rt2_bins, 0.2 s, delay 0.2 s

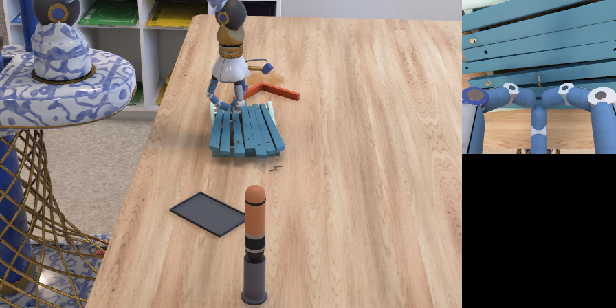R 482 -11 66, 0 1 -100, -51 -86 -1, 9, tips 0 -13 133, 11 6 132, -11 6 132. Base. Camera 615 -1759 903, -7 87 -48, 100 8 0

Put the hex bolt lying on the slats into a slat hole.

0 130 127 120 128 128 138 238 128 128 128 128 128 128 128 128 128 128 128 128
